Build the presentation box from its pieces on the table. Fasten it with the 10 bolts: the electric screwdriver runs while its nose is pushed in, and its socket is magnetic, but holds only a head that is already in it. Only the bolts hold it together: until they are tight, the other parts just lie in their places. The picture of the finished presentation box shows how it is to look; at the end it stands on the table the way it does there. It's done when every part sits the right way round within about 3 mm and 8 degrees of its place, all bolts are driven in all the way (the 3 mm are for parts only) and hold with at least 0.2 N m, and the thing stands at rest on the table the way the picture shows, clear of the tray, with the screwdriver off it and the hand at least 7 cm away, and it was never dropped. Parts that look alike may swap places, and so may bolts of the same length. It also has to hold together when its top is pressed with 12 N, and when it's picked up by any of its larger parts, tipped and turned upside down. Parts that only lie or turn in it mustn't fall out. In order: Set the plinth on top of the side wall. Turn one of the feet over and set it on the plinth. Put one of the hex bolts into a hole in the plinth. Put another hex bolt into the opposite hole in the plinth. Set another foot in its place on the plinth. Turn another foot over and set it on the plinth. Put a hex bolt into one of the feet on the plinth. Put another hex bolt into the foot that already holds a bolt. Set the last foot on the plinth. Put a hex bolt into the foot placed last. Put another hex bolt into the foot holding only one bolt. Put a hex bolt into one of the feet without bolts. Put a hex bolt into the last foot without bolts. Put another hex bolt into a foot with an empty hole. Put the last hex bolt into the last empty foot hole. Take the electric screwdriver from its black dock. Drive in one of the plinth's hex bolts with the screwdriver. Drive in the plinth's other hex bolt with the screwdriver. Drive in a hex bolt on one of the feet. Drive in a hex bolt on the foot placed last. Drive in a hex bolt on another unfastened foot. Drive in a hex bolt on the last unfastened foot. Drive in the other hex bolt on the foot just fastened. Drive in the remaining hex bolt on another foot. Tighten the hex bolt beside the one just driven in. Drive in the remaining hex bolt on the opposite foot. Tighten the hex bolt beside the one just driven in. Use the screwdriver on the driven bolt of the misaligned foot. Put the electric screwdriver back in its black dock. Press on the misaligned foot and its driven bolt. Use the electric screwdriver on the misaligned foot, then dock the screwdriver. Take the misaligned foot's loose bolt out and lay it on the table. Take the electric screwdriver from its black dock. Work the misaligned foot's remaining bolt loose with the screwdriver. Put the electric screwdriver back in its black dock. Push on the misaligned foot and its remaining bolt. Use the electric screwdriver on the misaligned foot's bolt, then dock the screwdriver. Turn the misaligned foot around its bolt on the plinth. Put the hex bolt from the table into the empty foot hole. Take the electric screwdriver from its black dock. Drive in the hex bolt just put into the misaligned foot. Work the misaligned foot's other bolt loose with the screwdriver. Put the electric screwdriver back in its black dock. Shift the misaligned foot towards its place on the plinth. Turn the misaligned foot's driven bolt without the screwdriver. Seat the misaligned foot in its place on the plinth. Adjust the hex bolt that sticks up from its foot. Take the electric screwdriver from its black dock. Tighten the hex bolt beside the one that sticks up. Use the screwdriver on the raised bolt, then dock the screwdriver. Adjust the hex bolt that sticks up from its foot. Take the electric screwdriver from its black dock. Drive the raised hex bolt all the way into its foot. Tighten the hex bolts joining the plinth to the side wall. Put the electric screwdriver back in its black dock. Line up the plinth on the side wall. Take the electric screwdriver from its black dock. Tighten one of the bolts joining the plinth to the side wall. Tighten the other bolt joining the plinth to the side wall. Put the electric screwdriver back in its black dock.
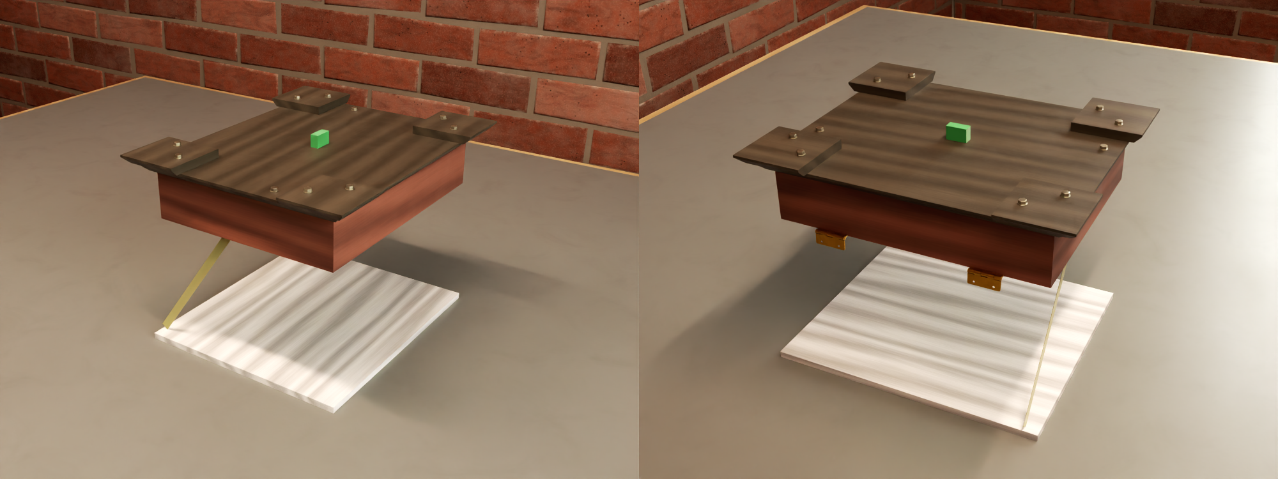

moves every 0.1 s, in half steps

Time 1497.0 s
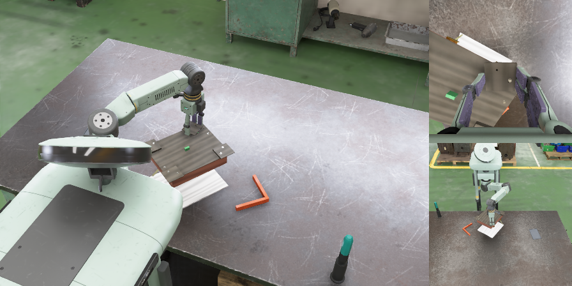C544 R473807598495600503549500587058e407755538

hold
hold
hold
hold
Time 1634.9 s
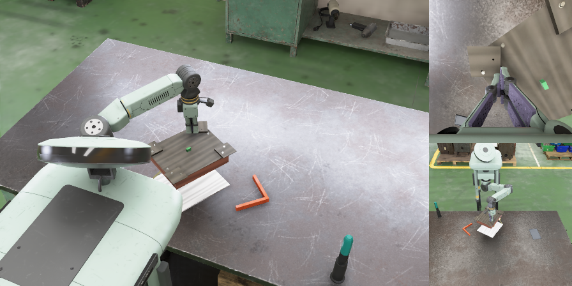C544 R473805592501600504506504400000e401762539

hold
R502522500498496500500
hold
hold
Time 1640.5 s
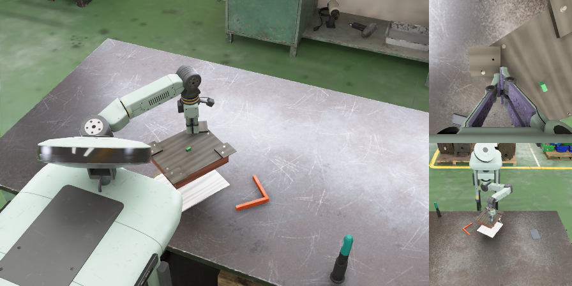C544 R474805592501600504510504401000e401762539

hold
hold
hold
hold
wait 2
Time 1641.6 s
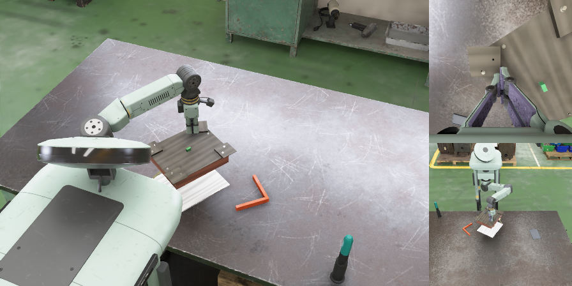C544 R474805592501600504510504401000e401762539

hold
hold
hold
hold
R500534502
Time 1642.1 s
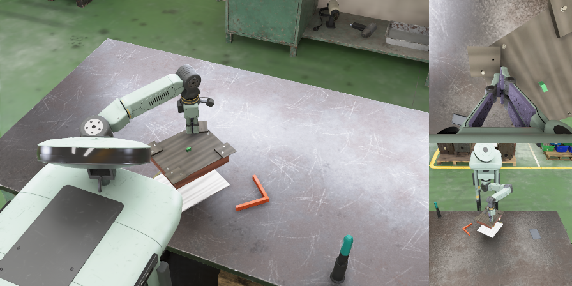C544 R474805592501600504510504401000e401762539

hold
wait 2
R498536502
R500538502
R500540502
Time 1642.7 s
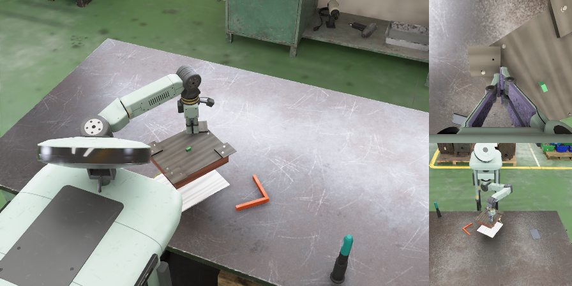C544 R474805592501600505510504401000e401762539

hold
hold
hold
hold
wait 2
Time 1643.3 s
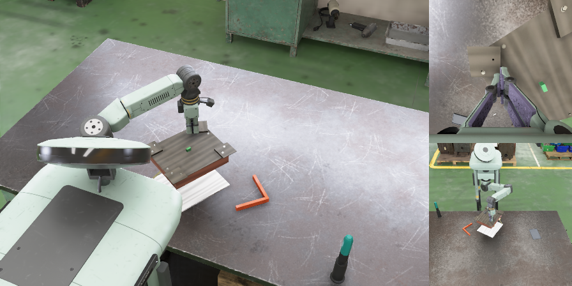C544 R474805592501600505510505401000e401762539

hold
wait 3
R498542502
hold
hold
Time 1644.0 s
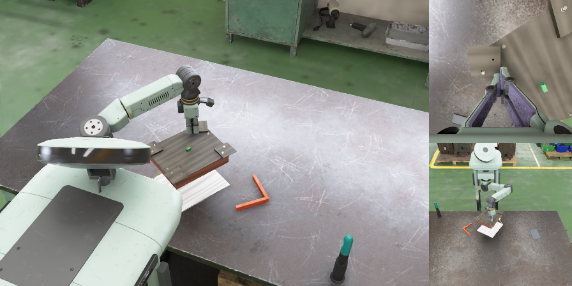C544 R474805592501600505510505401000e401762539

hold
hold
hold
hold
hold
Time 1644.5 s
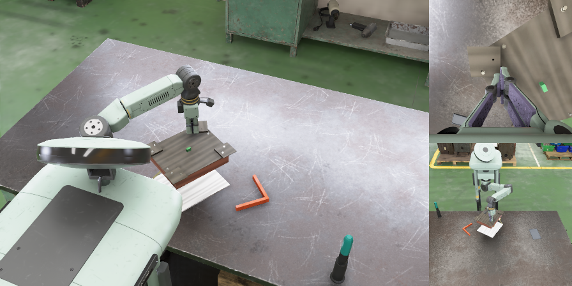C544 R474805592501600505510505401000e401762539

hold
hold
R500542502494498501500
R500542502494496501500
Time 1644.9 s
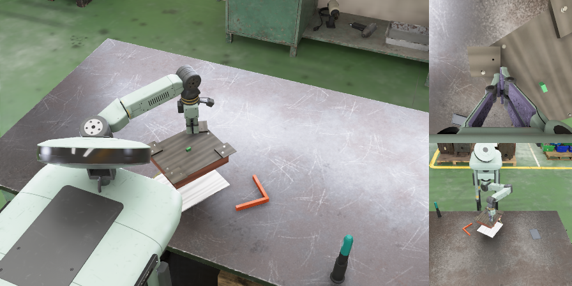C544 R474805592501600505511504401000e401762539

R502542502494494501500
R502542502494492501500
hold
hold
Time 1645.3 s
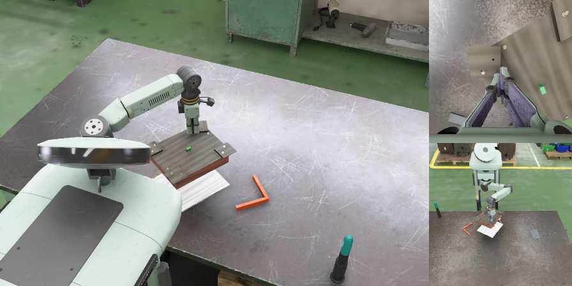C544 R474805592501600504515504401000e401762539

hold
hold
R501506504500500500514
R501506504500500500505
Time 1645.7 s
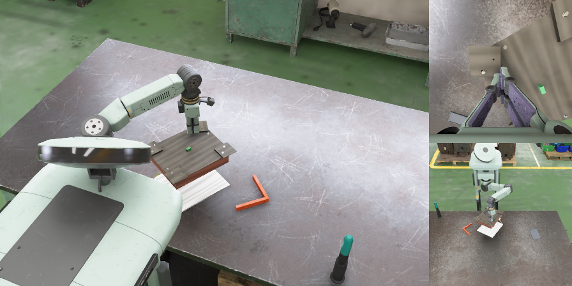C544 R474805592501600505515505401001e401761538

hold
hold
hold
hold
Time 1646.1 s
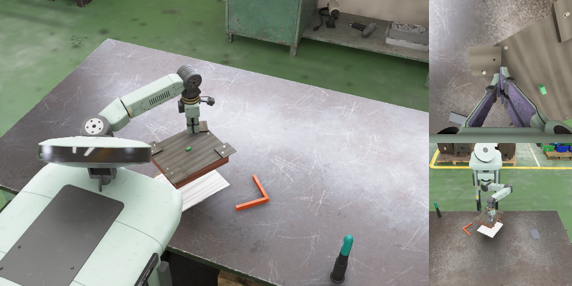C544 R474805592501600505515505401000e401761538

R500506500498500500497
hold
hold
hold
hold
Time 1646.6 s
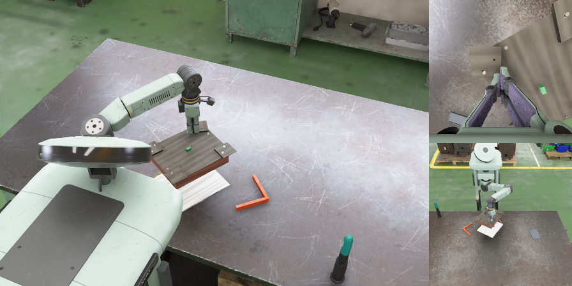C544 R474805592501600504515504401000e401761538

hold
hold
hold
hold
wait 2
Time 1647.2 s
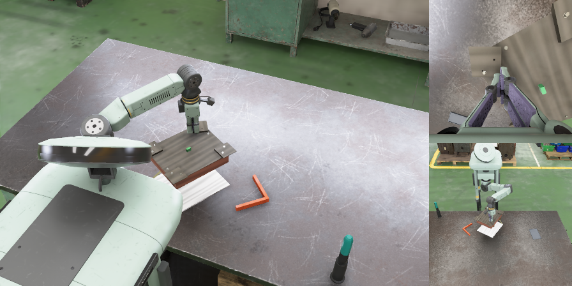C544 R474805592501600504515504401000e401761538

hold
hold
hold
hold
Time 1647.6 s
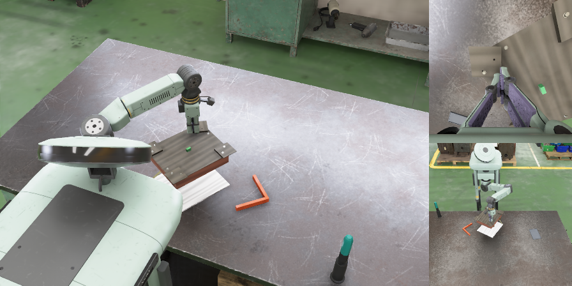C544 R474805592501600504515504401000e401761538

hold
hold
R500504500
R502508502500500498503
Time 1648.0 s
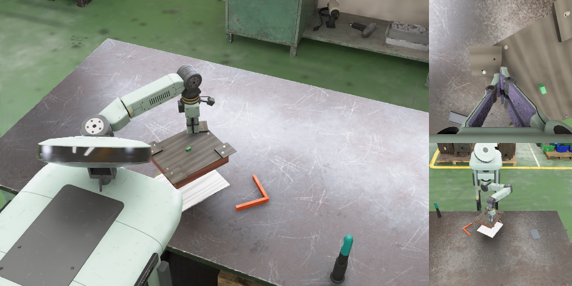C544 R474805592501600504515504401000e401761538

R502508502500500498497
R500508502500500500505
R500508502
hold
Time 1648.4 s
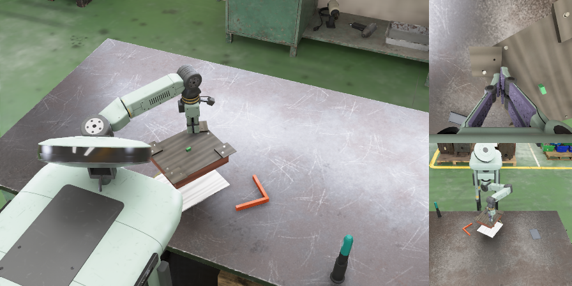C544 R474805592501600505515504401000e401761538

hold
R500508500500500500497
hold
hold
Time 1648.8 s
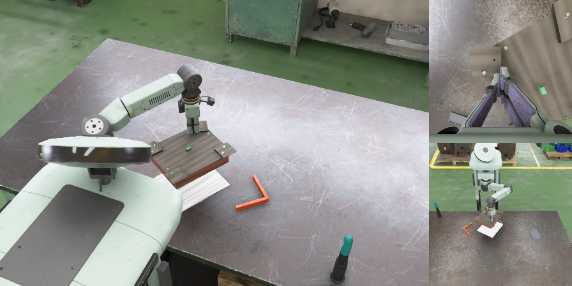C544 R474805592501600505515505401000e401761538

hold
hold
hold
hold
R500504500
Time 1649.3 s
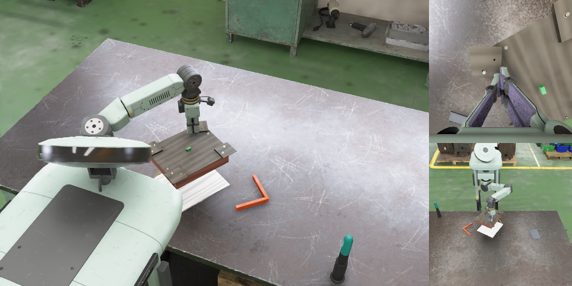C544 R474805592501600505515505401000e401761538

R500506502
hold
hold
R500504500
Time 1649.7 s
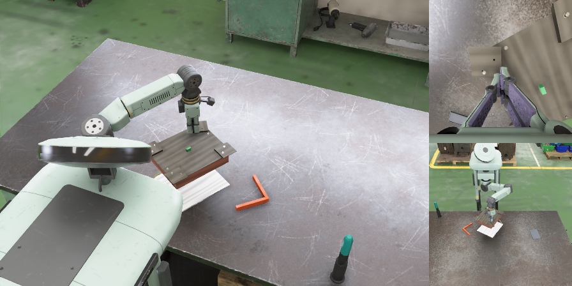C544 R474805592501600505515504401000e401761538

R500508500
hold
hold
hold
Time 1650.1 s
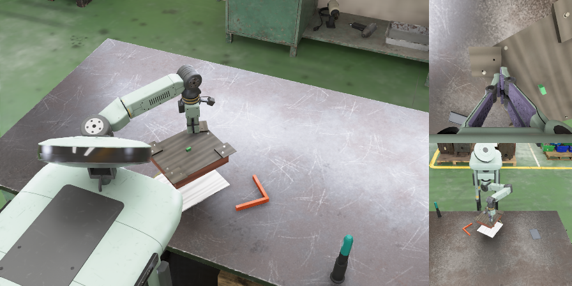C544 R474805592501600505515505401000e401761538

hold
hold
hold
hold
R500504500
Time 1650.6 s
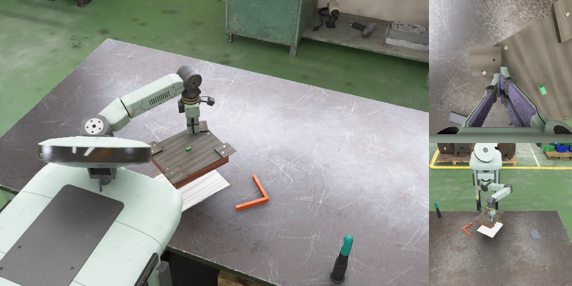C544 R474805592501600505515505401000e401761538

R500506500
hold
hold
hold
hold
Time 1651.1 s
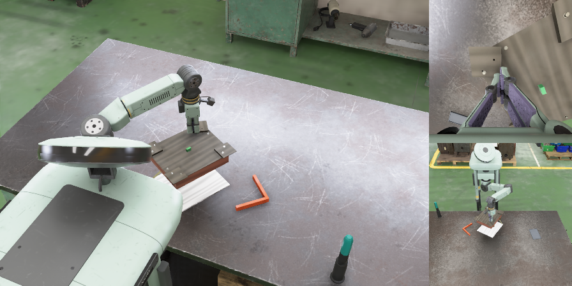C544 R474805592501600505515505401000e401761538

hold
hold
hold
hold
hold
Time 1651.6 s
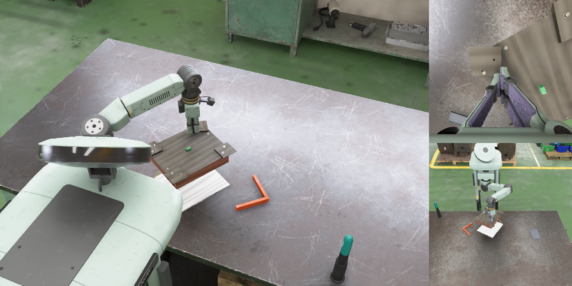C544 R474805592501600505515505401000e401761538

hold
hold
hold
hold
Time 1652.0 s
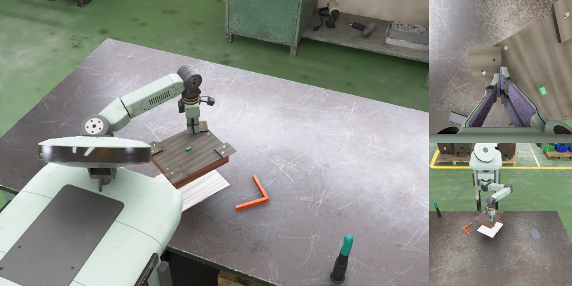C544 R474805592501600505515505401000e401761538

hold
R500504500
R500506500
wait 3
R500504500
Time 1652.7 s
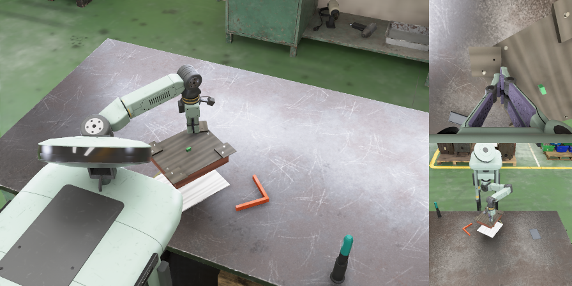C544 R474805592501600505515505401000e401761538

R500506500
hold
hold
hold
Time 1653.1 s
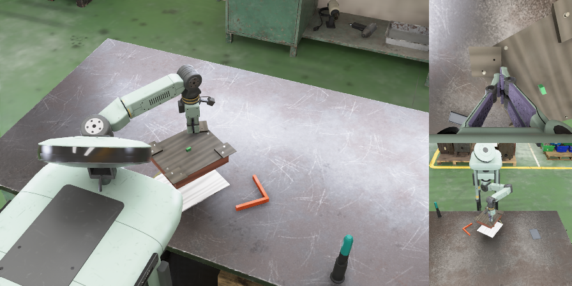C544 R474805592501600505515505401000e401761538

hold
hold
hold
hold
hold
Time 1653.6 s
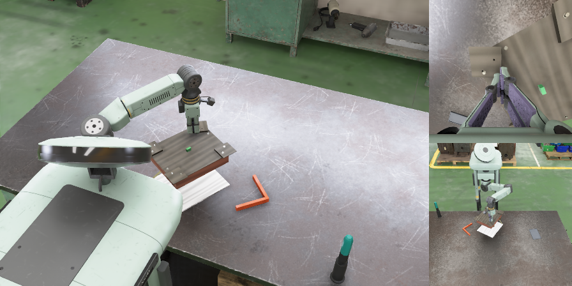C544 R474805592501600505515505401000e401761538

hold
hold
hold
hold
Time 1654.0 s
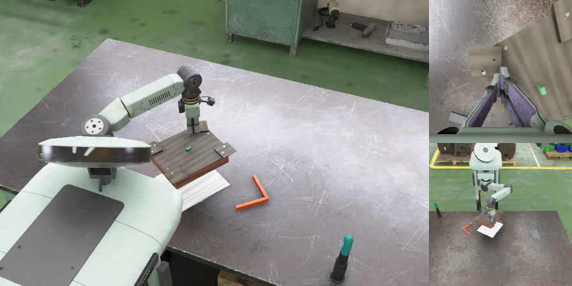C544 R474805592501600505515505401000e401761538

hold
hold
R500504500
R500506502
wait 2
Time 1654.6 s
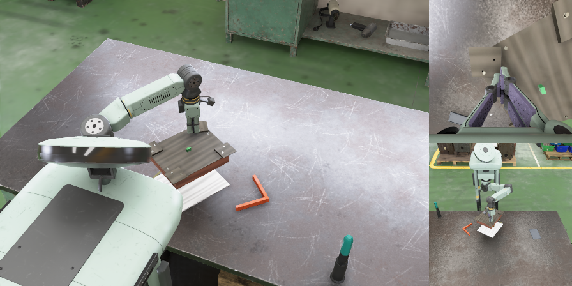C544 R474805592501600505515505401000e401761538

hold
R500504500
R500506500
hold
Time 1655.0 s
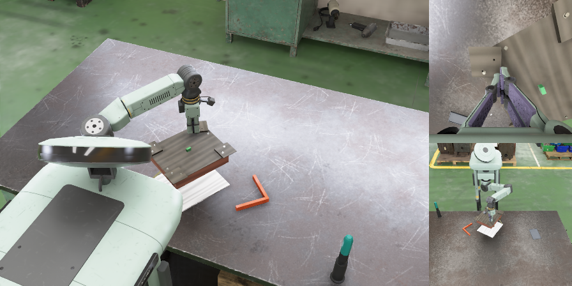C544 R474805592501600505515505401000e401761538

R500504500
R500506500
hold
hold
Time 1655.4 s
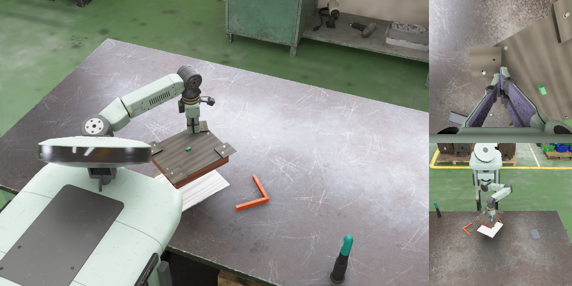C544 R474805592501600505515505401000e401761538

R500506500498502500504
hold
R500504502
R501500504
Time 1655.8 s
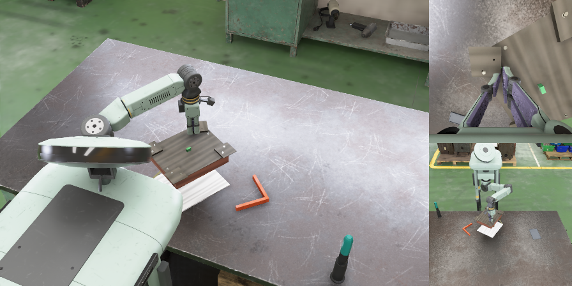C544 R474805592501600504514504401009e401761538

R500496502500500500520
R500492500
R500488500
R500486500
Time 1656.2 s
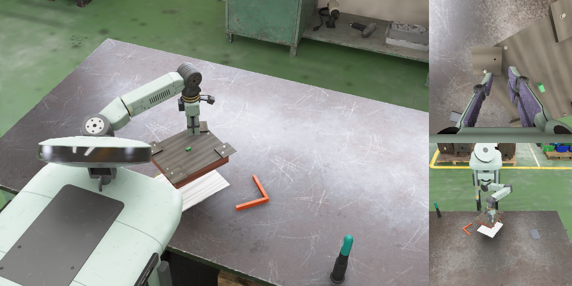C544 R474803592501600504514504401030e402760538

R500488500
R500488500
R500488500
R500488500
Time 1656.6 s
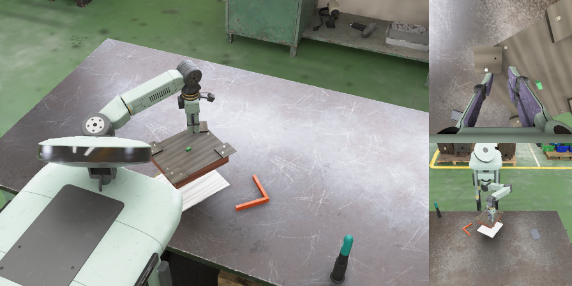C544 R474801592501600504515504401030e402759538

hold
hold
hold
R500500500
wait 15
R500500500500504500540
R503500504498514500540
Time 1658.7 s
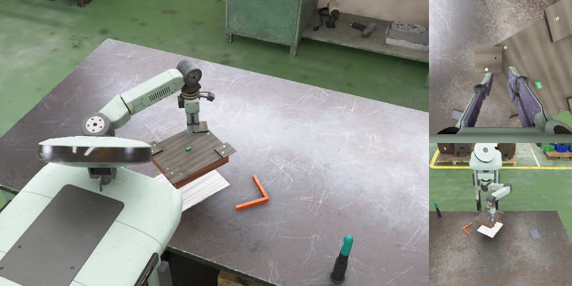C544 R474800592501600504514504401033e402759538

R505500505498530502540
R508502511499552504534
R508502513497570505500
R511500514495580505500
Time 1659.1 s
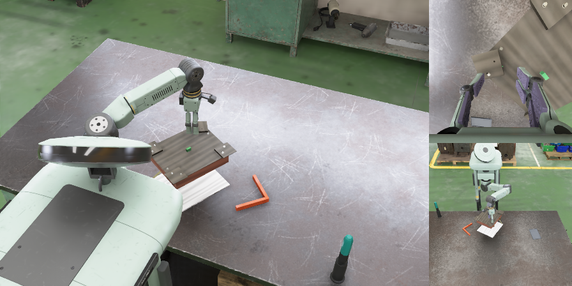C544 R475800594500600503487503401064e405760540

R513500514495582505500
R513502516495584505500
R511502516494584503500
R511502514494584503500
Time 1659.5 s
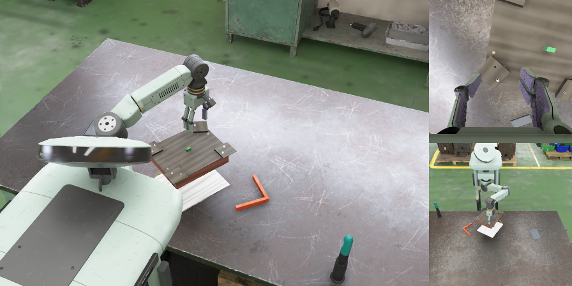C544 R478800597497600499429498430075e412763543

R511502514494580503500e525488504
R511502514494578503500
R508502513496564501500
R505504507496546501500
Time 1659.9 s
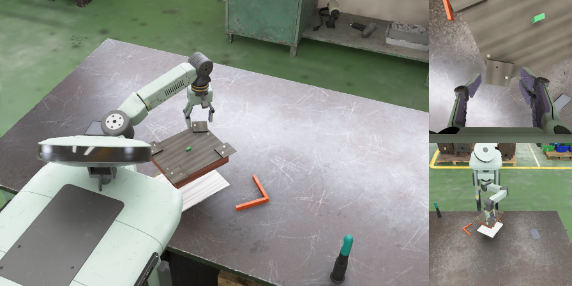C544 R480801600495600497403495476075e417762545

R503504504498526500500
R502502502
R500504502
hold
